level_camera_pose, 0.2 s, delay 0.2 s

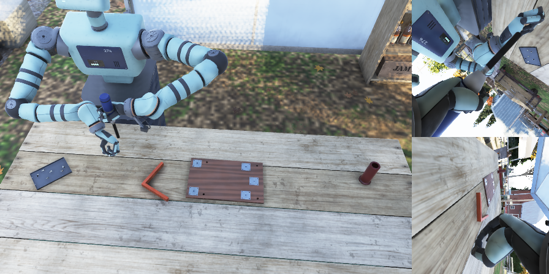R -398 1069 776, -12 81 -57, 97 -1 -22, 0, tips 15 34 90, 16 44 91, 6 37 57. L -379 807 744, -82 10 -57, 55 -13 -82, 0, tips 31 -55 85, 17 -29 60, 4 -28 60. Base. Camera 1905, 0 77 64, 100 0 0
R401767444488581443597499478000t500500500i500500500m500500500 L405702436418510443555487418000t500500500i500500500m500500500 B500500500

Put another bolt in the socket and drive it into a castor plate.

R400765444493564423600499491000t500502499i500498499 Lt497492495i502493482m501491487
